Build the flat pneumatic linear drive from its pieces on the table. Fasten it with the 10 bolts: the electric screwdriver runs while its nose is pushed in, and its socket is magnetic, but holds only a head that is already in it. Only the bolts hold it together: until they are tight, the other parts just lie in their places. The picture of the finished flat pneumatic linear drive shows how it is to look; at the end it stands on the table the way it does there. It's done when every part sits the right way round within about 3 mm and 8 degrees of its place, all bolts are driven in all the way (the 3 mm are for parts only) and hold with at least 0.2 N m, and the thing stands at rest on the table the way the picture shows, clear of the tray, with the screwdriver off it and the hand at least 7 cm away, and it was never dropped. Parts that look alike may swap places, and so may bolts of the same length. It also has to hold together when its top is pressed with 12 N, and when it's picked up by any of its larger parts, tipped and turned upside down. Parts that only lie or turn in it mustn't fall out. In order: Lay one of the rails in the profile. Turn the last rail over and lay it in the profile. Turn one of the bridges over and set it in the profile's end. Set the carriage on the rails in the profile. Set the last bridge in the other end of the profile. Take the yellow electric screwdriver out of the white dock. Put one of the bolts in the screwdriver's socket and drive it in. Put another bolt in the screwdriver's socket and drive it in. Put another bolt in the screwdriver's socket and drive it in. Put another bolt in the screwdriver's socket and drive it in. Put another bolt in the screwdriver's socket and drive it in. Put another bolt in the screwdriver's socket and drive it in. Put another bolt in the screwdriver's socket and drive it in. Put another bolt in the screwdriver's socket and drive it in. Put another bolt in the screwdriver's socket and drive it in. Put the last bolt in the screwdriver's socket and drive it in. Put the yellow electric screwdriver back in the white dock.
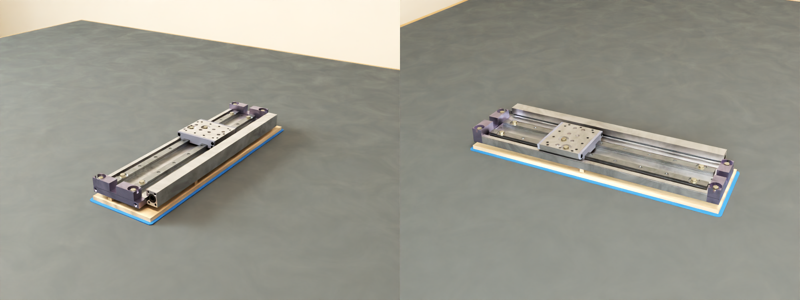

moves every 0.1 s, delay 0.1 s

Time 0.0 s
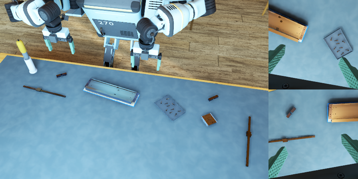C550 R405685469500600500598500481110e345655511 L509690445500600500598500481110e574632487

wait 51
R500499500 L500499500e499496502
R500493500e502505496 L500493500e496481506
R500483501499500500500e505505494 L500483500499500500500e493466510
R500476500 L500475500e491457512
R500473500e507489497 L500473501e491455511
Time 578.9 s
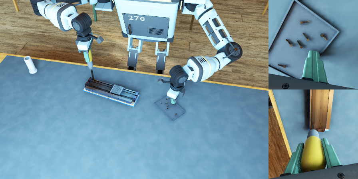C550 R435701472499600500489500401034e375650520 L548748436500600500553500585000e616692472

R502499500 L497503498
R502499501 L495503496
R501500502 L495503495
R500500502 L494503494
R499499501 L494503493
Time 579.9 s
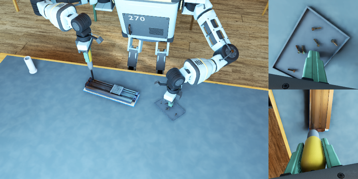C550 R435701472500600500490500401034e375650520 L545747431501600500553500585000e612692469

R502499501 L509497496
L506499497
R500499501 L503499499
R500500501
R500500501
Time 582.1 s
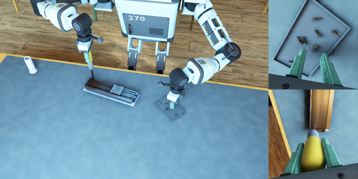C550 R436702472499600500490500401034e375650520 L548746430500600500553500585030e614691469

hold
hold
hold
hold
hold
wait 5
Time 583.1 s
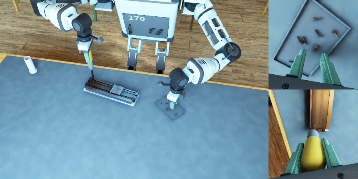C550 R436702472499600500490500401034e375650520 L548746430500600500553500585030e614691469

hold
hold
hold
hold
hold
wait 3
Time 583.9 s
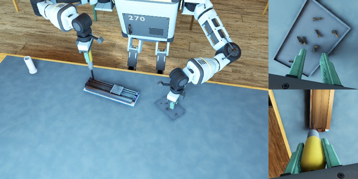C550 R436702472499600500490500401034e375650520 L548746430500600500553500585030e614691469

hold
hold
hold
hold
hold
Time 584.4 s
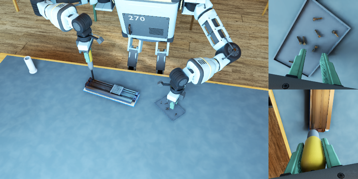C550 R436702472499600500490500401034e375650520 L548746430500600500553500585030e614691469

hold
hold
hold
hold
hold
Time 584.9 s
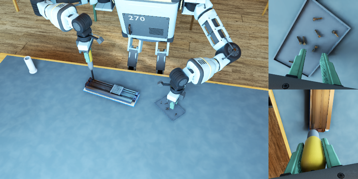C550 R436702472499600500490500401034e375650520 L548746430500600500553500585030e614691469

hold
hold
hold
hold
hold
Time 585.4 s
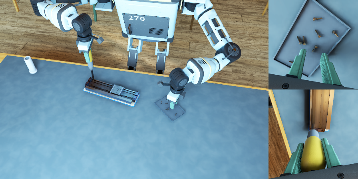C550 R436702472499600500490500401034e375650520 L548746430500600500553500585030e614691469

hold
hold
hold
hold
hold
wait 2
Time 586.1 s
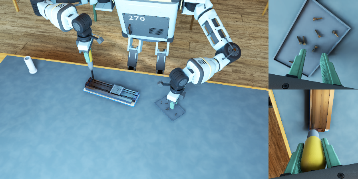C550 R436702472499600500490500401034e375650520 L548746430500600500553500585030e614691469

hold
hold
hold
hold
hold
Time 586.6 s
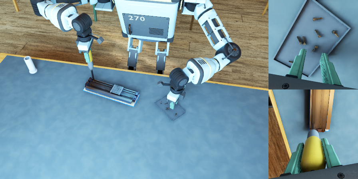C550 R436702472499600500490500401034e375650520 L548746430500600500553500585030e614691469

hold
hold
hold
hold
hold
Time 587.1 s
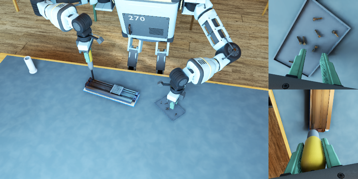C550 R436702472499600500490500401034e375650520 L548746430500600500553500585030e614691469

hold
hold
L500501500500501500480
R500501500e500497501 L500501500500504500500
R500503500 L499501499500509500500
R500504500 L499502499500513500500
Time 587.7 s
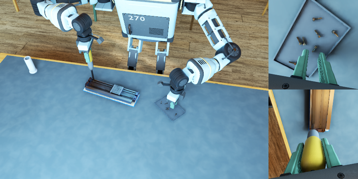C550 R436702472499600500490500401034e376649520 L548746429500600500557500582010e613690469

R500506500 L499504500500515500500
R500505500 L499501499499515501500
R501505500 L500503499500513500500
R500505500 L500506499500509500500
L499507499500505500500
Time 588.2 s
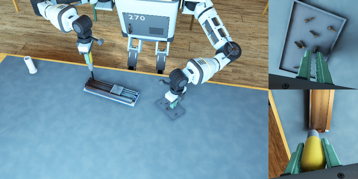C550 R436704472499600500490500401034e376650520 L547748429500600500574500567010e613689469

L500505500
L499503500
hold
R500504501 L500501500500500500490
hold
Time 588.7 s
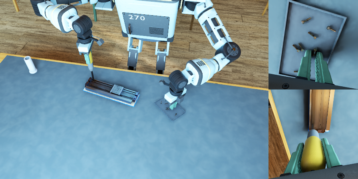C550 R436704472499600500490500401034e376650520 L547750429500600500577500564010e613690469

hold
hold
hold
R500504500
hold
